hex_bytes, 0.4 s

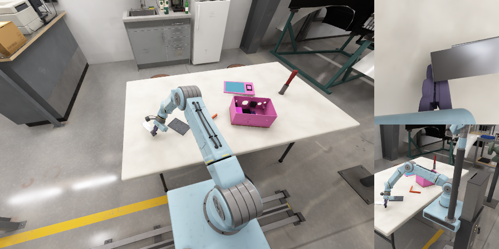R -225 760 549, -50 72 -49, -70 -1 71, 0. Base. Camera 1563, 0 78 63, 100 0 0

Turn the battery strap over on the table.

76F7F688C806952805FFF800800800
